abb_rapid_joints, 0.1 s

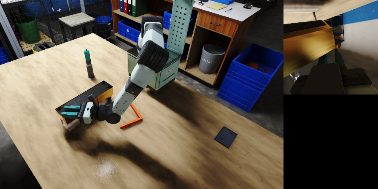R joints -44 79 -30 98 -92 60 -4, 572 -37 136, 67 -74 -2, 74 67 0, 27. Camera 754 585 790, -55 -48 -68, -69 72 4
MoveAbsJ [-44.0,78.7,-29.6,97.8,-91.9,59.8,-3.6], vmax, fine, tool0;
g_MoveTo 27.1;

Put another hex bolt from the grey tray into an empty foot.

MoveAbsJ [-44.1,78.2,-29.6,98.2,-91.9,59.8,-3.6], vmax, fine, tool0;
